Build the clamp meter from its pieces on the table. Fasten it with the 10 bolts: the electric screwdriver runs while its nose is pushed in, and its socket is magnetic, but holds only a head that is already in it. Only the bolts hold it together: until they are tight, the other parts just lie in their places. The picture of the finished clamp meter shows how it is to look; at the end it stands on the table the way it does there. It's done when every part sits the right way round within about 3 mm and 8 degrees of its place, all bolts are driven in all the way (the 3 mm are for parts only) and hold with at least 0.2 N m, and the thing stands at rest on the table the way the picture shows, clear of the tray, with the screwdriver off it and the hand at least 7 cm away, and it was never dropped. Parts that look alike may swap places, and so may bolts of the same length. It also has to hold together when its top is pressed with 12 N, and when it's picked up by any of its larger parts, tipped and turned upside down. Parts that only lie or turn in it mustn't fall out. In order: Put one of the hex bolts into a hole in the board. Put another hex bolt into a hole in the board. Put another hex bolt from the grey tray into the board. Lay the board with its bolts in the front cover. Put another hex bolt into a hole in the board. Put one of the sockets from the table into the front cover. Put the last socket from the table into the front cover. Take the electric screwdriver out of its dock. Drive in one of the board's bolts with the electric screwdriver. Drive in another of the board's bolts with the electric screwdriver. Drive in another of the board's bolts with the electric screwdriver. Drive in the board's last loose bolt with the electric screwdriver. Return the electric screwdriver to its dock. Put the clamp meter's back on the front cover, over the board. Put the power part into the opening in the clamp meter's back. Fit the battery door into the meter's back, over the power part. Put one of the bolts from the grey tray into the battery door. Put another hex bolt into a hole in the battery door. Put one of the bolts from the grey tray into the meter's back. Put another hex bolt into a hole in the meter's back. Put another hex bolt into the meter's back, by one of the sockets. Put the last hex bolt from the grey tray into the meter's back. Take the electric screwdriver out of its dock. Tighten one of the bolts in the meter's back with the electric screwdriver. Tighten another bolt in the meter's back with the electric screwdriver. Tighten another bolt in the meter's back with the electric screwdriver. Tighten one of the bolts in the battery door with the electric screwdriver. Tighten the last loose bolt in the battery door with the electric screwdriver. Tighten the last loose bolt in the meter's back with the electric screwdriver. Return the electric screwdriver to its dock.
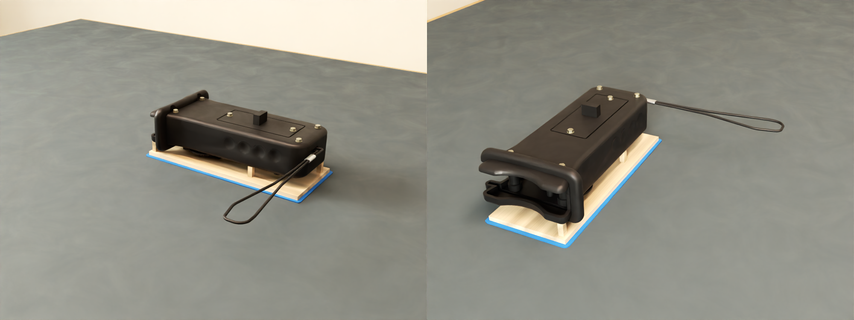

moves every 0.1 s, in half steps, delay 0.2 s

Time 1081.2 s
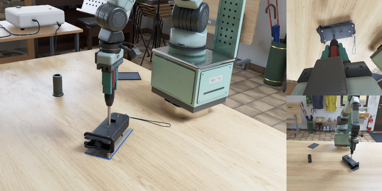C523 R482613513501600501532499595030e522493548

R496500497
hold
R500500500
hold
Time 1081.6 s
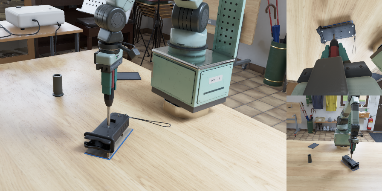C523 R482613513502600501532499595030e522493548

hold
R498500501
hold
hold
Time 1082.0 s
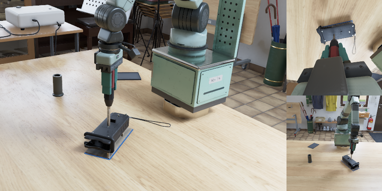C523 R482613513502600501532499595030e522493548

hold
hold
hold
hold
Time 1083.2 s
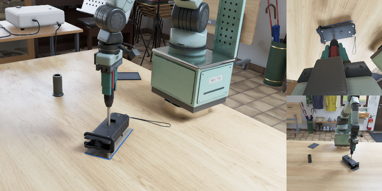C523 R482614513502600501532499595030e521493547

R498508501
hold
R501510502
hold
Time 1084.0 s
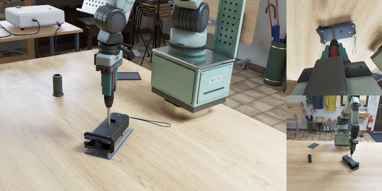C523 R482614513502600500532499595030e521493547

R499510503
hold
hold
R500510500
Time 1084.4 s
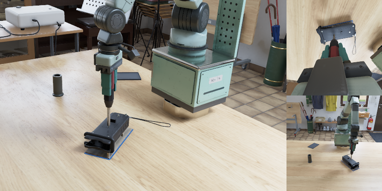C523 R482614513502600500532499595030e521493547

hold
hold
hold
hold
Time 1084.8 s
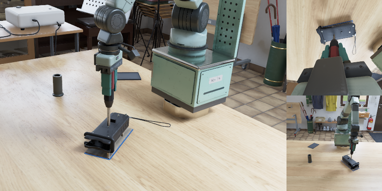C523 R482614513502600501532499595030e521493547

hold
hold
hold
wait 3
R499508503
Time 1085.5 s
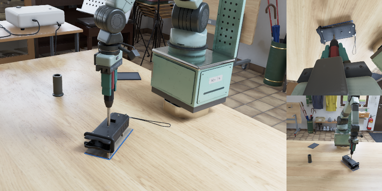C523 R482614513502600501532499595030e521493547

R501504502
R501500502
R503502501
hold
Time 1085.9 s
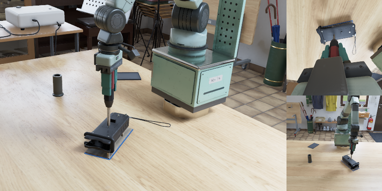C523 R482613513502600501532499595030e522493548

R504506503
R503506505
R500506504
R497506499
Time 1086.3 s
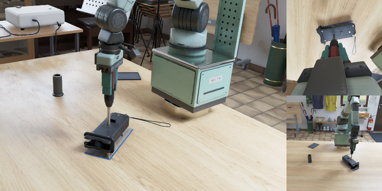C523 R482613513501600500532499595030e522493548

R502504499
R504502503
hold
R500504504
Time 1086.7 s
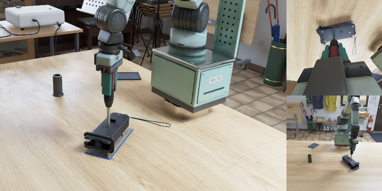C523 R482614513501600501532499595030e522493547

R499504503
R500504500
hold
hold
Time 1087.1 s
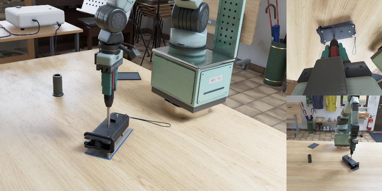C523 R482614513501600500532499595030e522493548

R503502501
hold
hold
hold
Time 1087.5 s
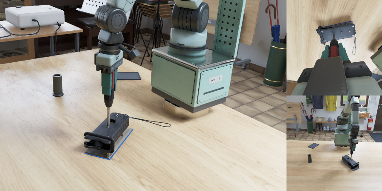C523 R482614513501600501532499595030e522493547

R501504502
R501506502
R501508502
R503508501
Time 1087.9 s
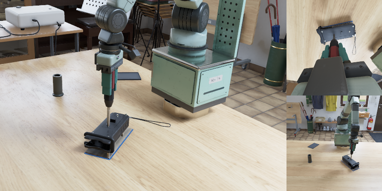C523 R482614513501600501532499595030e522493547

R503508501
R503508501
R501508502
R501508502
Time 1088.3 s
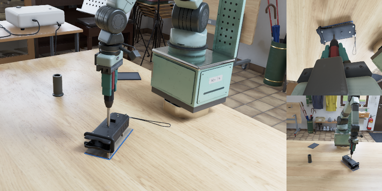C523 R482614513501600501532499595030e522493547

R501508502
R503510501
hold
hold
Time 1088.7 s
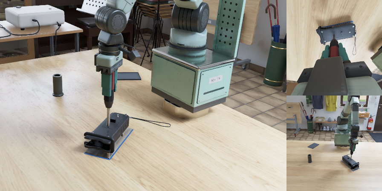C523 R482615513501600501532499595030e521494547

hold
R501510502
hold
hold
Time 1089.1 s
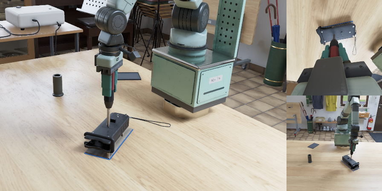C523 R482615513501600501532499595030e521494547

hold
R503510501
hold
hold
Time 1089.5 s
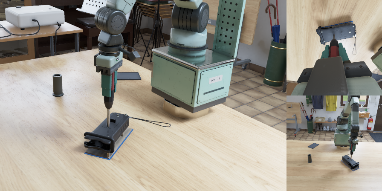C523 R482615513501600501532499595030e521494547

hold
R501510502
hold
hold
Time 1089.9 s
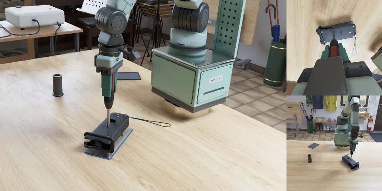C523 R482615513501600501532499595030e521494547

R503510501
hold
hold
hold
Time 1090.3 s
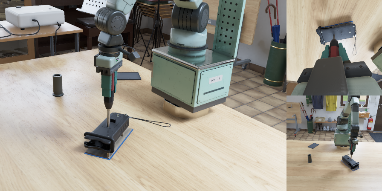C523 R482615513501600501532499595030e521494546

hold
hold
hold
hold
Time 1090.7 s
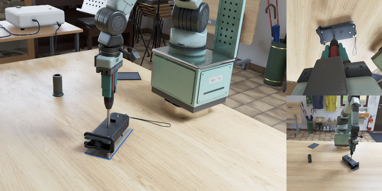C523 R482615513501600501532499595030e521494546

hold
R501510502
hold
R503510501
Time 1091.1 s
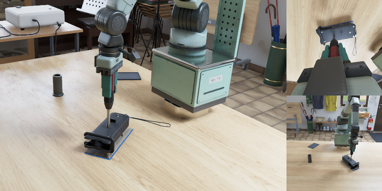C523 R482616513501600501532499595030e521494546

R503510501
hold
hold
hold
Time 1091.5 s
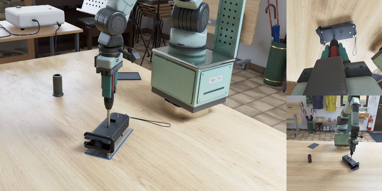C523 R482616513501600501531499595030e521494546

hold
hold
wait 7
R501500502
R500490500
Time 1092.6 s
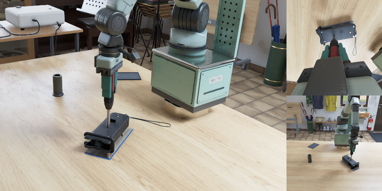C523 R482616513501600501532499595030e521494546

R500484500
R500488500
hold
hold
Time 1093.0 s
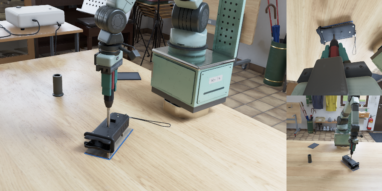C523 R482613513501600501532499595030e522493547

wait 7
R500494500
R500488500
R501484506
R504484518
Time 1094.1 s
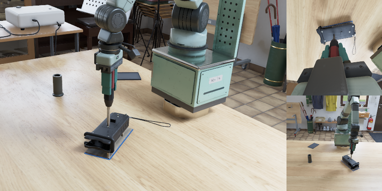C523 R482613513501600501532499595030e522493548

R511484537
R515486555
R518492565
R518496569
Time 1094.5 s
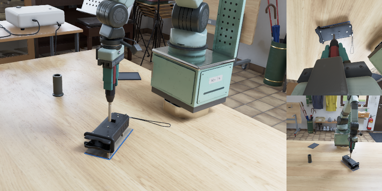C523 R484610519501600501532499595030e524488554

R514498556
R509498538
R506498522
hold
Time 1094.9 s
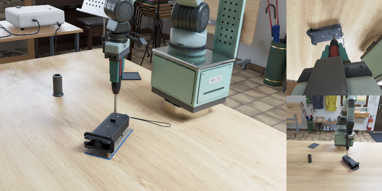C523 R487609532501600500532499595030e526485560

hold
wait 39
R502500499
R504508498
R506516499
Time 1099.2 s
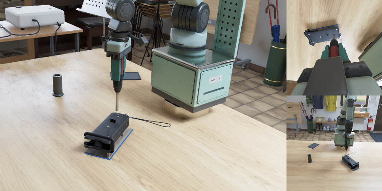C523 R487609533501600501532499595030e526484561

R506516499
R504508500
hold
hold
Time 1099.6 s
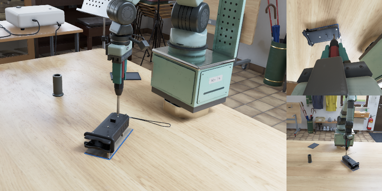C523 R489612533501600501532499595030e525486559

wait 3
R500500500
R500504500
R500508500
R500510500
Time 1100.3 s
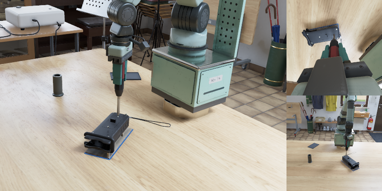C523 R489613533501600501532499595030e525486558

R500512500
hold
hold
R501506502
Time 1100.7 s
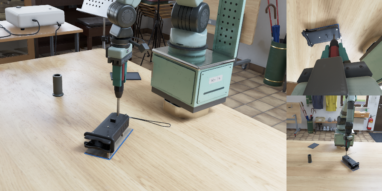C523 R488614533501600500532499595030e524487558

hold
R501508502
hold
R500508500
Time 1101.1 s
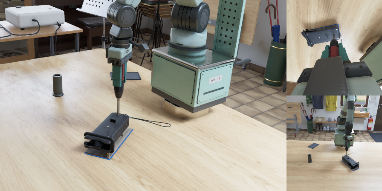C523 R488614533501600500532499595030e523487558

hold
hold
R503508501
hold
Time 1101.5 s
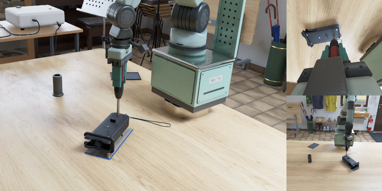C523 R488615533501600501532499595030e523487557

hold
R501508502
hold
R501508502
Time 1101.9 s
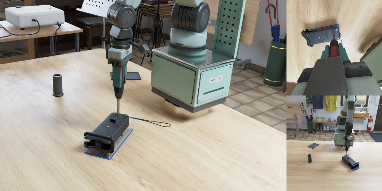C523 R488615533501600500532499595030e523487557

hold
hold
R500510500
hold
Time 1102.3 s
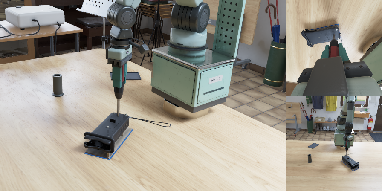C523 R488615533501600500532499595030e523487557

hold
R503508501
hold
hold
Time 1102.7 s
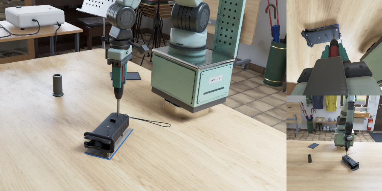C523 R488615533501600501532499595030e523487557

hold
hold
hold
hold
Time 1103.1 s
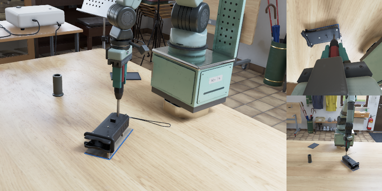C523 R488615533501600501532499595030e523487557

R501508502
hold
R501508502
hold
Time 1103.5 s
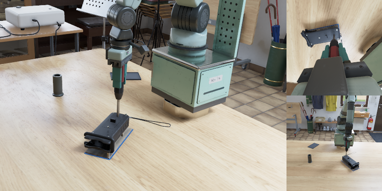C523 R488616533501600500532499595030e523487557

R501510502
hold
hold
hold
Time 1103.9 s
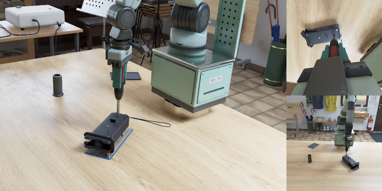C523 R488616533501600500531499595030e523487557

R500508500
hold
hold
R501510502
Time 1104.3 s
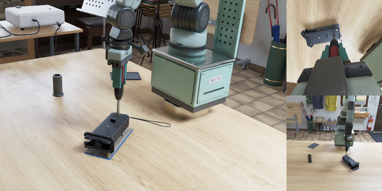C523 R488616533501600501532499595030e523487557

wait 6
R503506501
R500496500
R500486500
R500486500
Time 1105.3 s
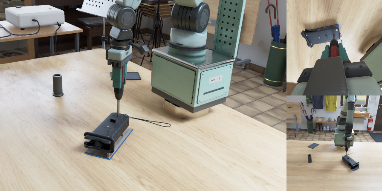C523 R488615533501600501532499595030e523487557

R500490500
hold
hold
hold
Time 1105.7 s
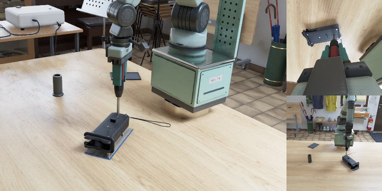C523 R488613533501600501532499595030e524486558

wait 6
R500494500
R501490502
R505486502
R512484506
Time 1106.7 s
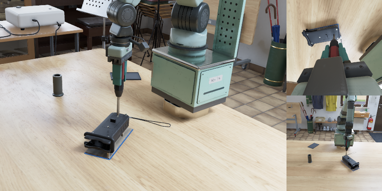C523 R489612533501600501532499595030e525486559

R518482509
R521484512
R520490510
R520494508
